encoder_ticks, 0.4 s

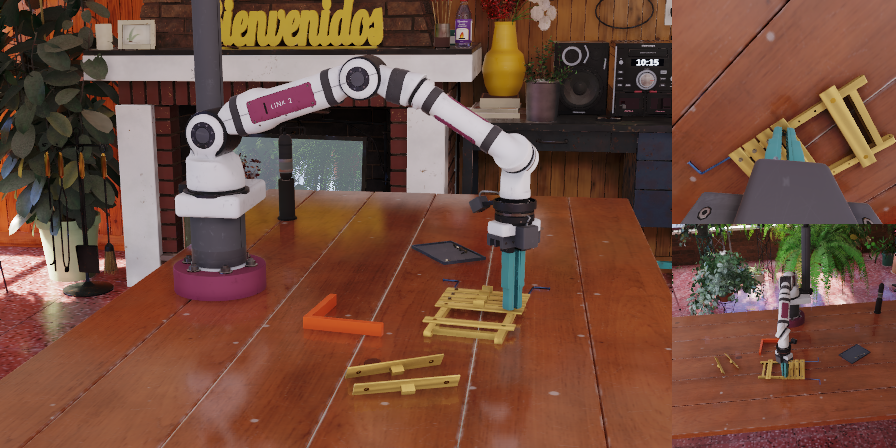R joints 9 65 57 -19 68 20, 534 -84 27, 0 -1 -100, -73 -68 0, 6. Camera 556 -1611 514, -20 95 -23, 98 20 -1
2147,2785,2693,1827,2825,2276,6

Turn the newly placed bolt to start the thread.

2148,2784,2695,1834,2822,2856,4
